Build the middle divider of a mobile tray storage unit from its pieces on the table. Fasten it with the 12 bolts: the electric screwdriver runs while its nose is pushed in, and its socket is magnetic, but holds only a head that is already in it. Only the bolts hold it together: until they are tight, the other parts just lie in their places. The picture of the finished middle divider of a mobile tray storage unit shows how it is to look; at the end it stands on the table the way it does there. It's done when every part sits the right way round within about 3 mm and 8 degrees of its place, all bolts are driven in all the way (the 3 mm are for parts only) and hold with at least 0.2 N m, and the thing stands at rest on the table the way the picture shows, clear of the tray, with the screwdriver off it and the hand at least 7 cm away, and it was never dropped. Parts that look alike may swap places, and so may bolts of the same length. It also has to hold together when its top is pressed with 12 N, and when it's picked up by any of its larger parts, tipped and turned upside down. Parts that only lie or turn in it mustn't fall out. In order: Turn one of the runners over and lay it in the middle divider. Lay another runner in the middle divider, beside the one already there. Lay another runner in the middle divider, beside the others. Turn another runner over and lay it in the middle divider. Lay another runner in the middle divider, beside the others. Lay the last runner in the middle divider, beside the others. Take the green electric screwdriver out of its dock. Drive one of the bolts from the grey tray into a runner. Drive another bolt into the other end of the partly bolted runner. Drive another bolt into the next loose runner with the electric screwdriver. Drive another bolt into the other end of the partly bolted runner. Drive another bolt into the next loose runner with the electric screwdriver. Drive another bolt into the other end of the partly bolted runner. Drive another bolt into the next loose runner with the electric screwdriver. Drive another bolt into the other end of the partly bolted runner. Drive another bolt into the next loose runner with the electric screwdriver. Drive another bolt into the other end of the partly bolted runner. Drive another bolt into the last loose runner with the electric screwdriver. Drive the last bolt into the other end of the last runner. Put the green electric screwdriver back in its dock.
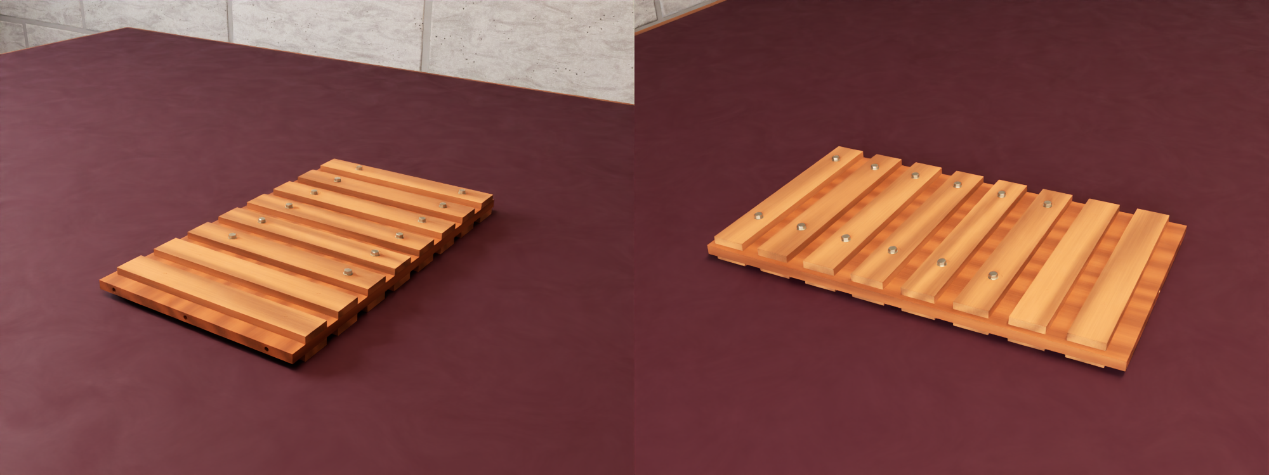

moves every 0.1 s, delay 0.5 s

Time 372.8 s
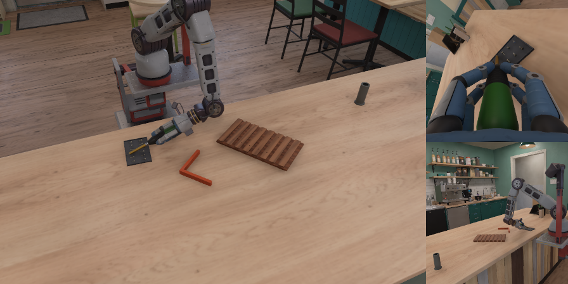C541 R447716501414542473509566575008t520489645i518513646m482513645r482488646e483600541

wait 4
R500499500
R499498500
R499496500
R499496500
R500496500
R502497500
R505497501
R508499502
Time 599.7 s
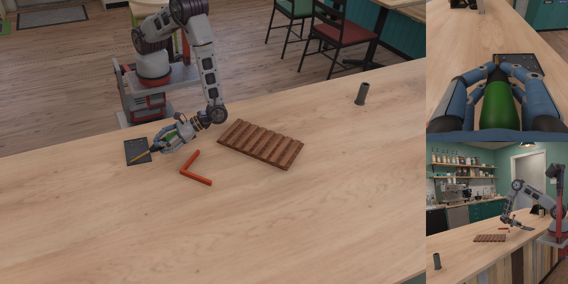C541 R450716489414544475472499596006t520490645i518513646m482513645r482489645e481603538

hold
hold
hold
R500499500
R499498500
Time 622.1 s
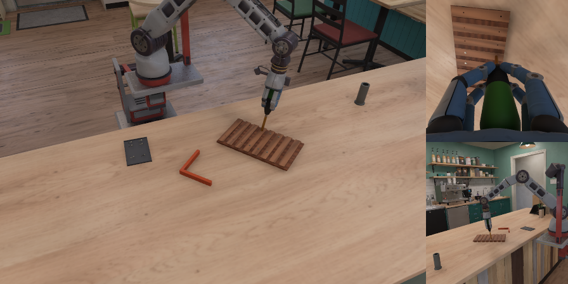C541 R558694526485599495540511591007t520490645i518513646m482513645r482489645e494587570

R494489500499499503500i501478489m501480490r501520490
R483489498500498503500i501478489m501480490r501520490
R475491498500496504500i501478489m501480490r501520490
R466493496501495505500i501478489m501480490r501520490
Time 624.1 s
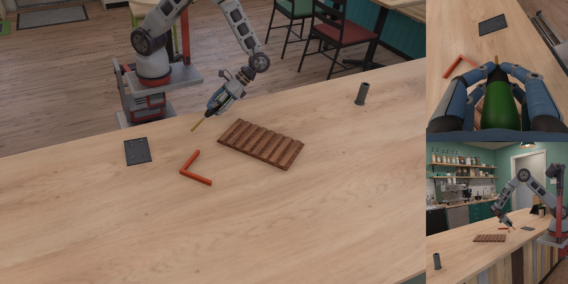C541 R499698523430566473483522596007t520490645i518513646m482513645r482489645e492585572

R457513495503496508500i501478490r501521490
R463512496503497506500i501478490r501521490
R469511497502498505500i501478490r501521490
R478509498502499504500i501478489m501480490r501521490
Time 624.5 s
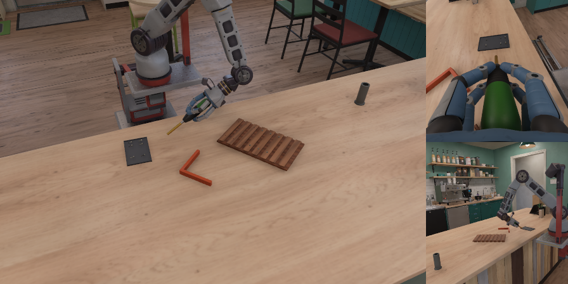C541 R478703521421554469470510595006t521491645i518513646m482513645r482489645e491586567

R485508499i501478489m501480490r501521490
R490507499500500501500i501478490m501480491r501521490
R493506499500500501500i501478490m501480491r501521490
R497504499i501478489m501480490r501521490
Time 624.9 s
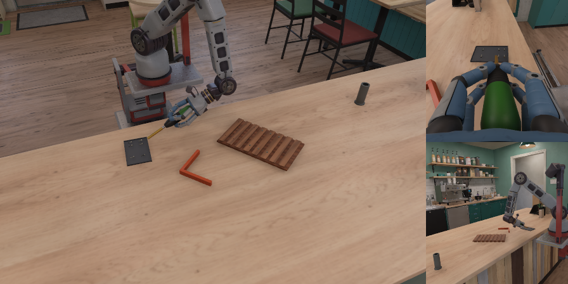C541 R460709519418547467464502593006t521491645i518513646m482513645r482489645e489590559

Ri501478489m501480490r501521490
Ri501478489m501480490r501521490
Ri501478490m501480490r501521490
Ri501478490m501480490r501521490
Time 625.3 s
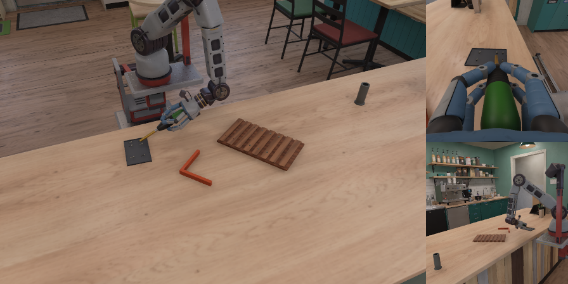C541 R454712518416544467463500593006t521491645i518513646m482513645r482489645e489593555

Ri501478490m501480490r501521490
Ri501478489m501480490r501521490
Ri501478489m501480490r501521490
Rt497512494i501478490m501480490r501521490
Ri501478490m501480490r501521490
Ri501478490m501480490r501521490
Ri501478490m501480490r501521490
Ri501478490m501480490r501521490
Ri501478490m501480490r501521490
Ri501478490m501480490r501521490
Ri501478490m501480490r501521490
Ri501478490m501480490r501521490
Ri501478490m501480490r501521490
Ri501478490m501480490r501521490
Ri501478490m501480490r501521490
Ri501478490m501480490r501521490
R498500501i501478490m501480490r501521490
R496500501501500500500i501478490m501480490r501521490
R494500500501501499500i501478490m501480490r501521490
R495500499i501478490m501480490r501521490
R495500498501501499500i501478490m501480490r501521490
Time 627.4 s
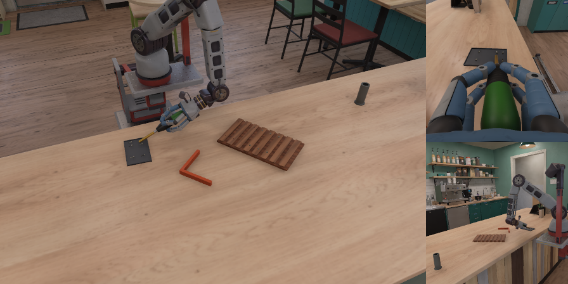C541 R454713518416544467463499593006t520490645i518513646m482513645r482489645e490594554

R495500497i501478490m501480490r501521490
R495501497i501478490m501480490r501521490
R496503498i501478490m501480490r501521490
R497503499i501478490m501480490r501521490
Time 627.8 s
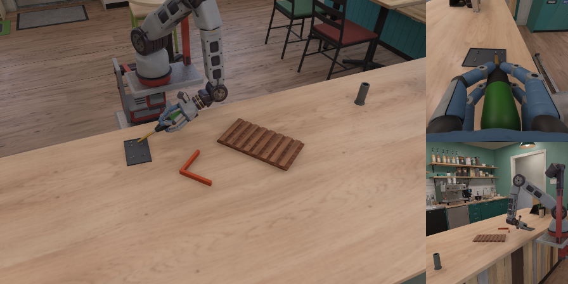C541 R452713518416545468464499593006t520490645i518513646m482513645r482489645e489594553

R497503499i501478490m501480490r501521490
R496502499i501478490m501480490r501521490
R495501498i501478490m501480490r501521490
R495500498i501478490m501480490r501521490
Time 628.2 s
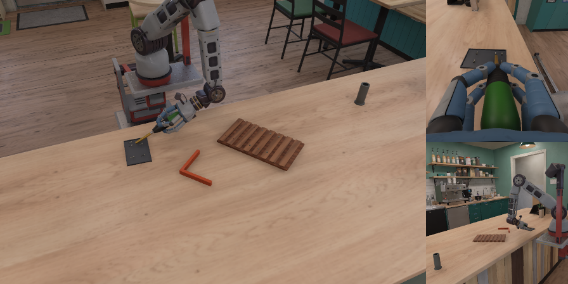C541 R450714517416545469465498594006t520490645i518513646m482513645r482489645e487594552

R496500497i501478490m501480490r501521490
R496499497i501478490m501480490r501521490
R496499497i501478490m501480490r501521490
R496499497i501478490m501480490r501521490
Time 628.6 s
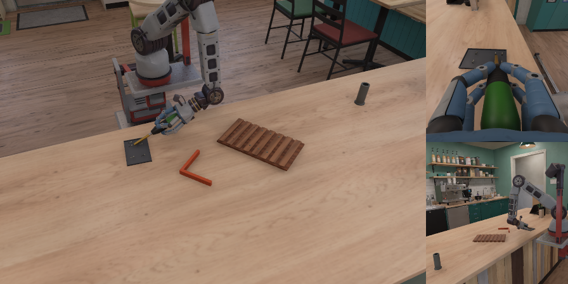C541 R448716516416545469465498594006t520490645i518513646m482513645r482489645e487595550

R497500497i501478490m501480490r501521490
R497500497i501478490m501480490r501521490
R498499498i501478490m501480490r501521490
R498499499i501478490m501480490r501521490
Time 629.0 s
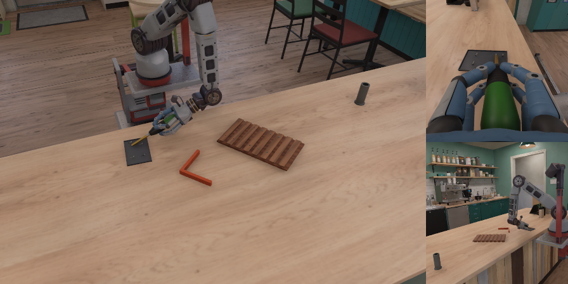C541 R446716515416545469465498594006t520490645i518513646m482513645r482489645e486595549

R498499499i501478490m501480490r501521490
R498500499i501478490m501479490r501521490
R498499499i501478490m501479490r501521490
R497499499i501478489r501521489
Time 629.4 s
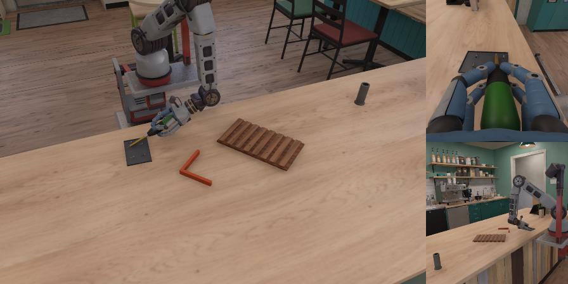C541 R445716514416545469465498594006t520490645i518513646m482513645r482489646e484595548

R497499499i501478489r501521489
R498500499i501478489r501521489
R500500500i501478490m501480490r501521490
Ri501479490m501480490r501521490
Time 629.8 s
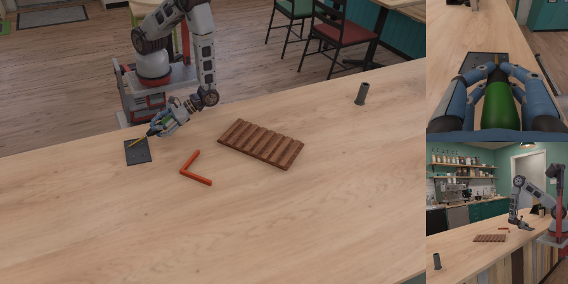C541 R444716513416545469465498594006t520490645i518513646m482513645r482489646e484595547

Ri501479490m501480490
Rr501521489
Rt498512494r501521489
Rr501521489
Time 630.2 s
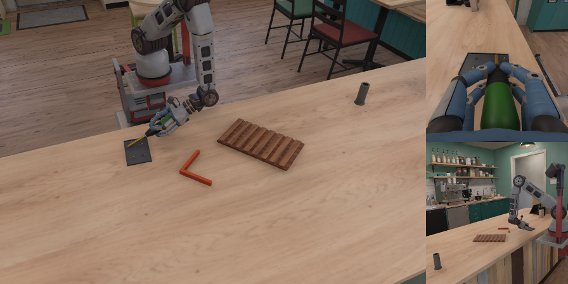C541 R443715513416545469465498594006t520490645i518513646m482513645r482488646e483595547

Ri501479490m501479490
R500498500i501479490m501479490
R499497500i501479490m501479490
R499496500i501479490m501480489r501521489
R500496500i501479490m501480489r501521489
R501497500r501521489
R503498501i501479490m501480490r501521489
R507498503i501479490m501480490r501521489
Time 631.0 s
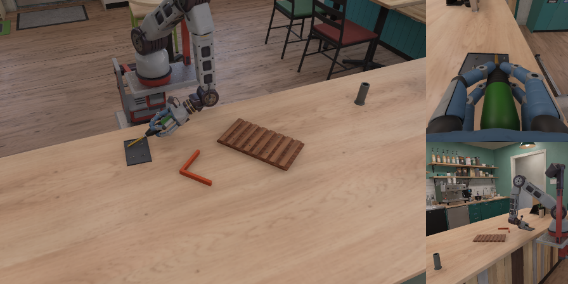C541 R443715513416545469465498594006t520490645i518513646m482513645r482488646e483595547

R510498504i501479490m501480490r501521489
R511499504i501479490m501480490r501521489
R509500504i501479490m501480490r501521489
R505500502i501479490m501480490r501521489
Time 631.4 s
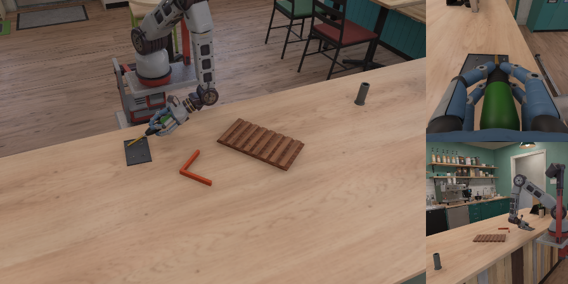C541 R443714513416545469465498594006t521490645i518513646m482513645r482488646e482594548

Ri501479490m501480490r501521489
Ri501479490m501480490r501521489
Ri501479490m501480490r501521489
Ri501479490m501480490r501521489
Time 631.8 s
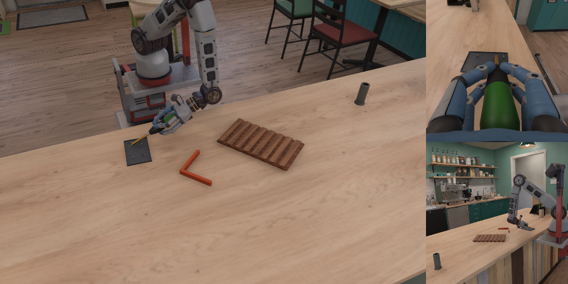C541 R447714515416545469465498594006t521490645i518513646m482513645r482488646e485594550

Ri501479490m501480490r501521489
Ri501479490m501480490r501521489
Ri501479490m501479490r501521489
Ri501479490r501521489
Ri501479490m501479489r501521489
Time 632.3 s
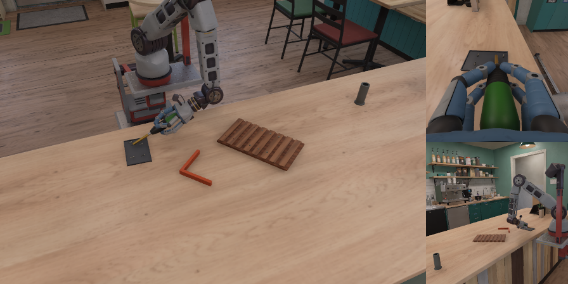C541 R448714515416545469465498594006t521490645i518513646m482513645r482488646e485594550

Ri501479490m501479489r501521489
Ri501479490m501479489r501521489
Ri501479490m501479489r501522489
Ri501479490m501479489r501522489
Ri501479490m501479489r501522489
Ri501479490m501479489r501522489
Ri501479490m501479489r501522489
Ri501479490m501479489r501522489
Ri501479490m501479489r501522489
Ri501479490m501479489r501522489
Ri501479490m501479489r501522489
R501497501i501479490m501479489r501522489
R502494501i501479490m501479489r501522489
R503490501500500499500i501479490m501479489r501522489
R506487501500501498500i501479490m501479489r501522489
R513483502499501497500i501479490m501479489r501522489
R521482502499501495500i501479490m501479489r501522489
R530479505498502492500i501479490m501479489r501522489
R537478506498504490500i501479490m501479489r501522489
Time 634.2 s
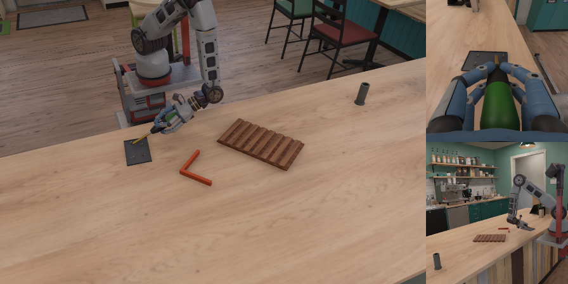C541 R448713515416545469465498594006t521490645i518513646m482513645r482488646e485593551

R544477507498505487500i501479490m501479489r501522489
R548478507498506485500i501479490m501479489r501522489
R547478507498506483500i501479490m501479489r501522489
R545479506498507482500i501479490m501479489r501522489
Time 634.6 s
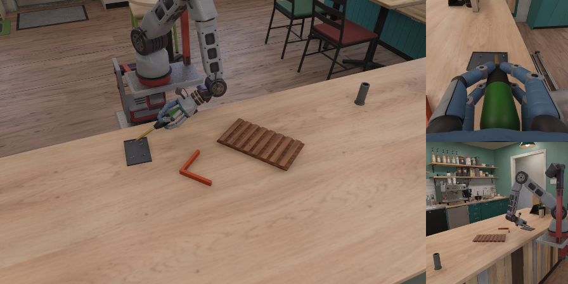C541 R454707516418549470466501594006t521490645i518513646m482513645r482488646e483587556

R542480505498508482500i501479490m501479489r501522489
R540482503499509482500i501479490m501479489r501522489
R537484502499509482500i501479490m501479489r501522489
R536486502499510482500i501479490m501479489r501522489
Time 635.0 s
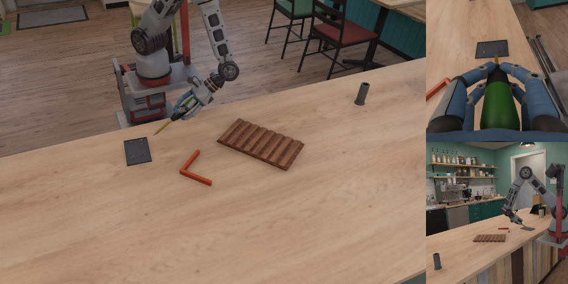C541 R471698519426562473473509596006t521490645i518513646m482513645r482488646e480579567

R535487503500510482500i501479490m501479490r501522489
R534489503501510483500i501479490m501479490r501522489
R534491503502510483500i501479490m501479489r501522489
R535493502502511483500i501479490m501479489r501522489
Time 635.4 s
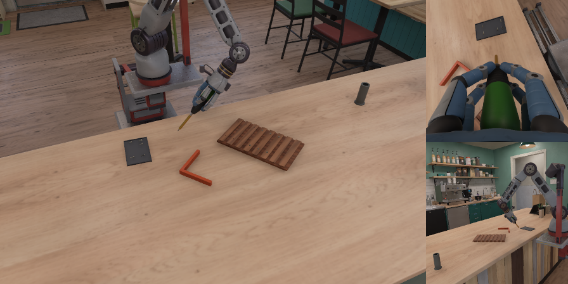C541 R490690522442579479487517598006t521490645i518513646m482513645r482488646e475573574

R536493503502511483500i501479490m501479489r501522489
R538495503503511483500i501479490m501479489r501522489
R541497503504511484500i501479490m501479489r501522489
R542500504504510485500i501479490m501479489r501522489
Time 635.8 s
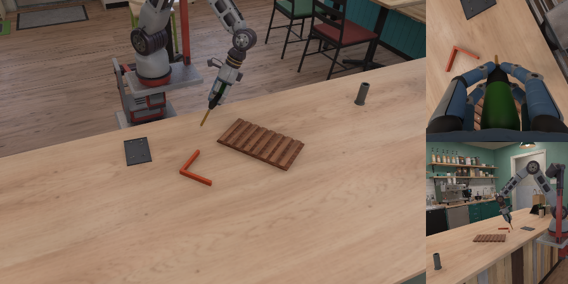C541 R505685523461591486506518598006t521490645i518513646m482513645r482489646e471570577

R540503504503509488500i501479490m501479489r501522489
R535505504503507490500i501479490m501479489r501522489
R527507503502505493500i501479490m501479489r501522489
R519507502501503496500i501479490m501479489r501522489
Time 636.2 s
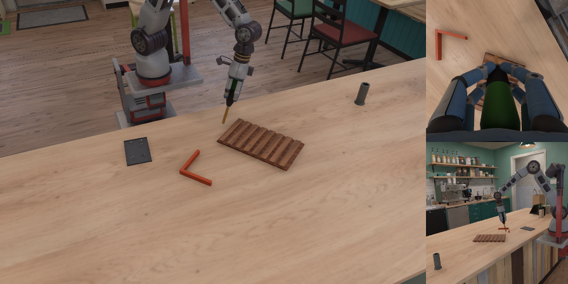C541 R521683525482598493524511596006t521490645i518513646m482513645r482488646e471570577

R512508501501502497500i501479490m501479489r501522489
R507507500t497511495i501479490m501479489r501522489
R503504500501501499500i501479490m501479489r501522488
Ri501479490m501479489r501522488
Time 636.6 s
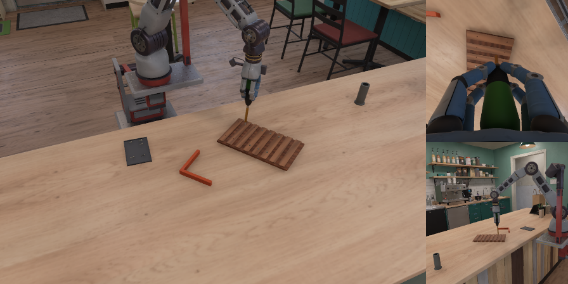C541 R538684527499600500537501593006t521490645i518513646m482513645r482488646e475572576

R500499500i501479490m501479489r501522488
Ri501479490m501479489r501522488
Ri501479490m501479489r501522488
Ri501479490m501479489r501522488
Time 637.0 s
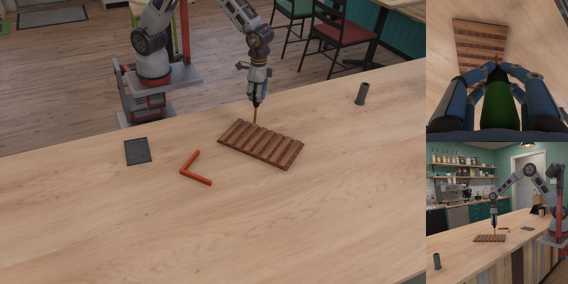C541 R544688528504600501540498591006t521490645i518513646m482512645r482488646e478575574

Ri501479490m501479489r501522488
Ri501479490m501479489r501522488
Ri501479490m501479489r501522488
Ri501479490m501479489r501522488
R499500501i501479490m501479489r501522488
R499501502i501479490m501479489r501522488
R499501502t497512494i501479490m501479489r501522488
R499501501i501479490m501479489r501522488
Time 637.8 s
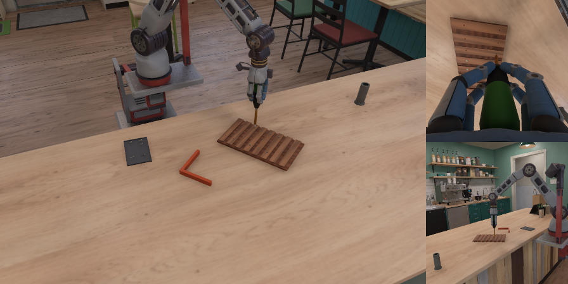C541 R545688528504600502541497591007t520490645i518513646m482512645r482488645e478575574

R499501500i501479490m501479489r501522488
R500501500i501479490m501479489r501522488
R500501500i501479490m501479489r501522488
R500502500i501479490m501479489r501522488
R500502500i501479490m501479489r501522488
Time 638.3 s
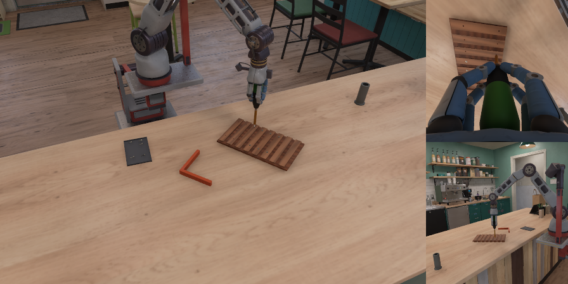C541 R544689529504600502541497591007t520490645i518513646m482512645r482488645e478575574

R500502500i501479490m501479489r501522488
R500502500i501479490m501479489r501522488
R500502500i501479490m501479489r501522488
R500501500i501479490m501479489r501522488
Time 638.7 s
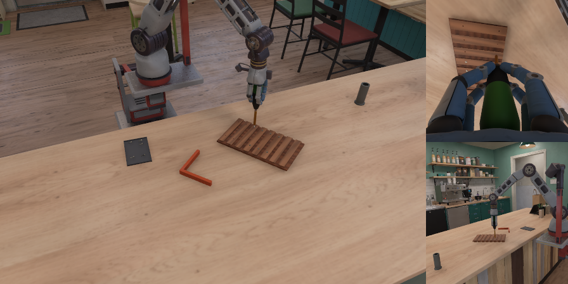C541 R544690529504600502541497591007t520490645i518513646m482513645r482488645e479575574

R500501500i501479490m501479489r501522488
R500502500i501479490m501479489r501522488
R500502500i501479490m501479489r501522488
R500502500i501479490m501479489r501522488
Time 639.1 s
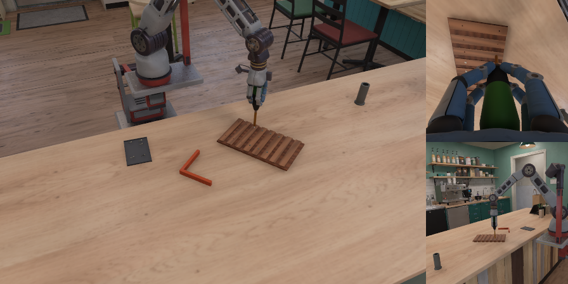C541 R544691529504600502541497591007t520490645i518513646m482513645r482488645e479575573

R500499500i501479490m501479489r501522488
Ri501479490m501479489r501522488
Ri501479490m501479489r501522488
Ri501479490m501479489r501522488
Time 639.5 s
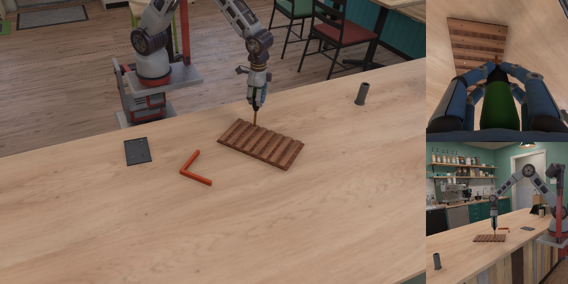C541 R544692529504600502541497591007t520490645i518513646m482512645r482488645e480576573

Ri501479490m501479489r501522488
Ri501479490m501479489r501522488
Ri501479490m501479489r501522488
Ri501479490m501479489r501522488
R500501500i501479490m501479489r501522488
R500503500i501479490m501479489r501522488
R500505500i501479490m501479489r501522488
Ri501479490m501479489r501522488
Ri501479491m501479490r501522489
R499503501i501479491m501479490r501522489
R499504500i501479491m501479490r501522489
Ri501479490m501479489r501522488
R500504500i501479490m501479489r501522488
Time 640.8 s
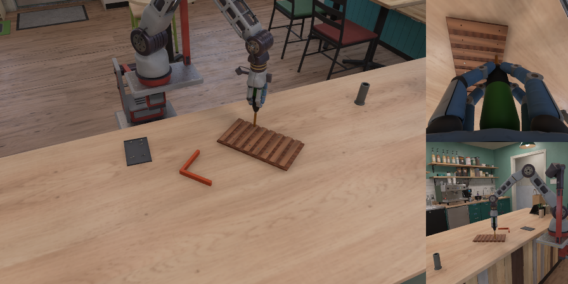C541 R545693529504600502541497591006t520490645i518513646m482513645r482488645e480576573

Ri501479490m501479489r501522488
Ri501479491m501479490r501522489
Ri501479491m501479490r501522489
R500504500i501479491m501479490r501522489
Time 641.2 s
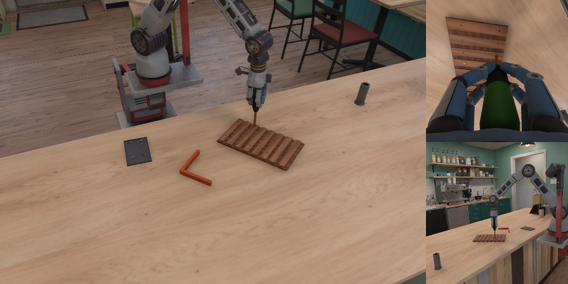C541 R544693529504600502541497591006t520490645i518513646m482513645r482488645e480576573

Ri501479491m501479490r501522489
Ri501479491m501479490r501522489
Ri501479490m501479489r501522488
R499504500i501479490m501479489r501522488
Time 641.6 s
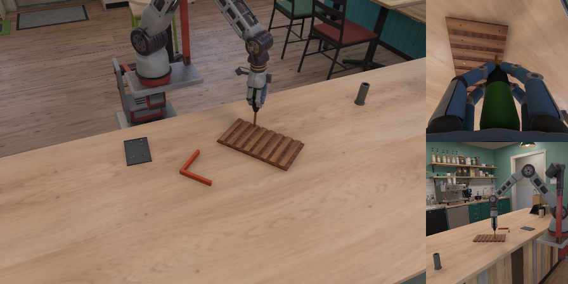C541 R545694529504600502541497591006t520490645i518513646m482513645r482488645e480576573

Ri501479491m501479490r501522489
Ri501479491m501479490r501522489
R500504500i501479491m501479490r501522489
Ri501479491m501479490r501522489
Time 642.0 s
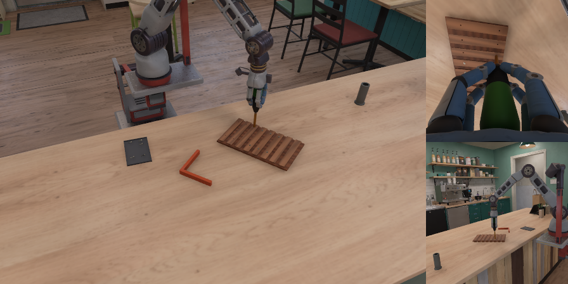C541 R545694529504600502541497591006t520490645i518513646m482513645r482488645e480576573

Ri501479491m501479490r501522489
Ri501479491m501479490r501522489
Ri501479491m501479490r501522489
R500504501i501479491m501479490r501522489
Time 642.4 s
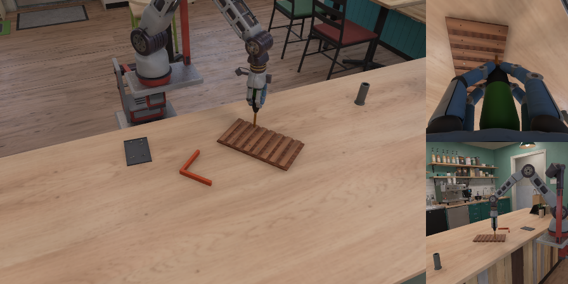C541 R544694529504600502541497591006t520490645i518513646m482513645r482488645e480576572

Ri501479491m501479490r501522489
Ri501479491m501479490r501522489
R499504500i501479491m501479490r501522489
Ri501479491m501479490r501522489
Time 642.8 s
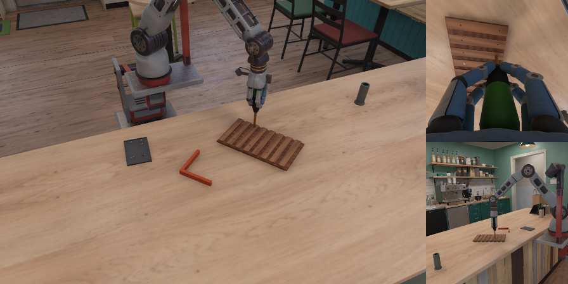C541 R545694529504600502541497591006t520490645i518513646m482513645r482488645e480576572

Ri501479491m501479490r501522489
Ri501479491m501479490r501522489
Ri501479491m501479490r501522489
R500504500i501479491m501479490r501522489
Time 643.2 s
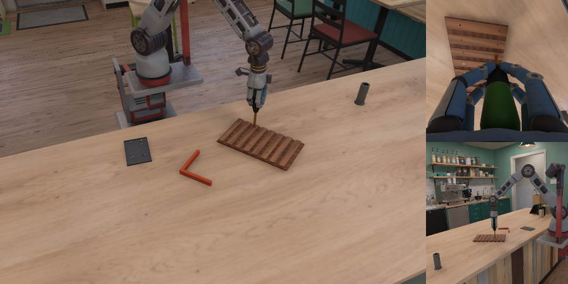C541 R545694529504600502541497591006t520490645i518513646m482513645r482489645e480577572

Ri501479491m501479490r501522489
Ri501479491m501479490r501522489
Ri501479491m501479490r501522489
Ri501479491m501479490r501522489
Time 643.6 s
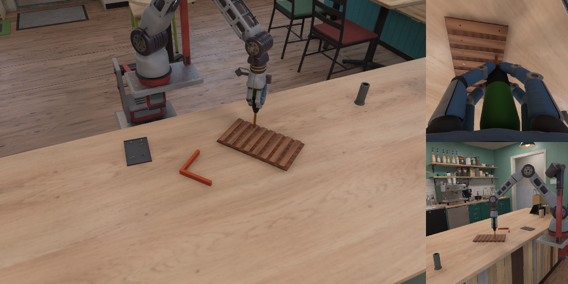C541 R545694529504600502541497591006t520490645i518513646m482513645r482489645e480577572

R499504500i501479491m501479490r501522489
Ri501479490m501479489r501522488
Ri501479491m501479490r501522489
R500504500i501479491m501479490r501522489
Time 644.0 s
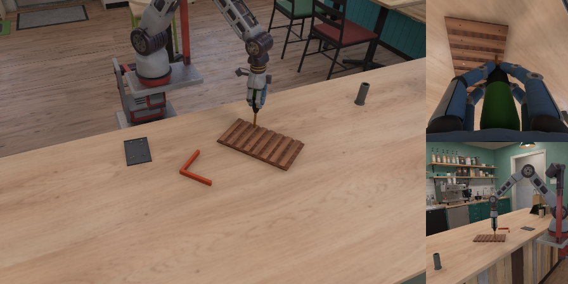C541 R545695529504600502541497591006t520490645i518513646m482513645r482489645e480577572

Ri501479491m501479490r501522489
Ri501480491m501479490r501522489
Ri501480490m501479489r501522488
Ri501480491m501479490r501522489
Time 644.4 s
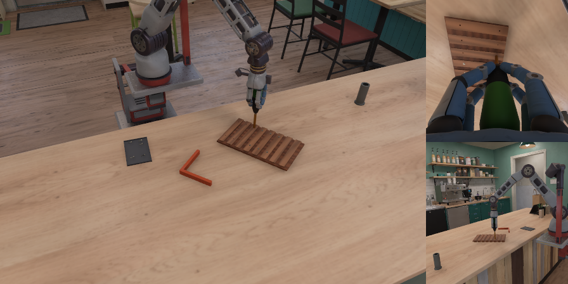C541 R544695529504600502541497591006t520490645i518513646m482513645r482489645e480577572

Ri501480491m501479490r501522489
Ri501479491m501479490r501522489
Ri501479491m501479490r501522489
Ri501479491m501479490r501522489
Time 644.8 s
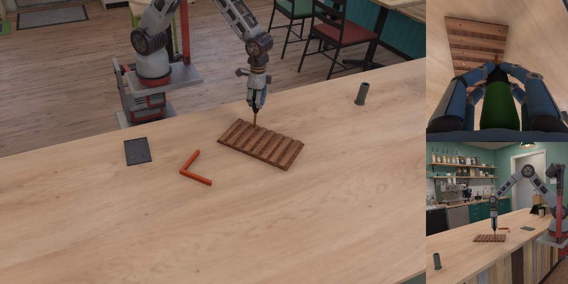C541 R545695529504600502541497591007t520490645i518513646m482513645r482489645e481577572

Ri501479491m501479490r501522489
Ri501479491m501479490r501522489
Ri501479491m501479490r501522489
Ri501479491m501479490r501522489
Ri501479491m501479490r501522489
Ri501479491m501479490r501522489
Ri501479491m501479490r501522489
R500500500i501479491m501479490r501522489
R501497501499500501500i501479491m501479490r501522489
R508498502498500506500i501479491r501522489
R516500504497500513500t498512494i501479490m501479489
R522502505497500517500i501479490m501479489
R523503505496500518500i501479490m501479489
